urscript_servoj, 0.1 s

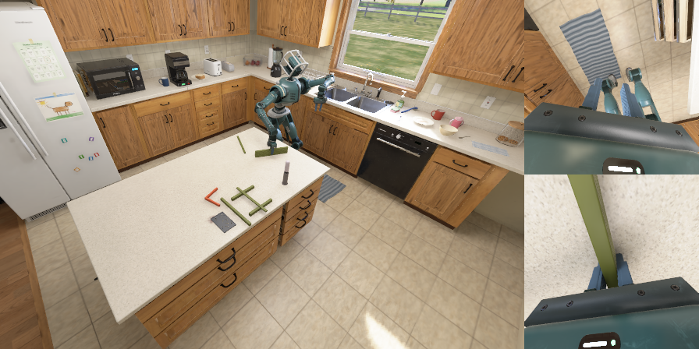R joints 63 79 -82 64 94 -71 -78, 392 -625 27, 1 0 -100, 88 -47 1, 17. L joints 115 9 -98 85 114 -88 40, 430 -30 282, 0 0 -100, -57 -82 0, 34. Torso joints 351. Base. Camera 1525 -1949 1183, -53 57 -63, 71 71 4
servoj([1.0986, 1.3761, -1.4356, 1.1233, 1.6330, -1.2323, -1.3547]) # right
rq_move(215) # right
servoj([2.0007, 0.1484, -1.7123, 1.4919, 1.9966, -1.5314, 0.6936]) # left
rq_move(176) # left
set_torso([0.351])
set_base([0.000, 0.000, 0.0000])

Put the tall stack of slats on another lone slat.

servoj([1.0979, 1.3751, -1.4350, 1.1208, 1.6333, -1.2326, -1.3563]) # right
rq_move(180) # right
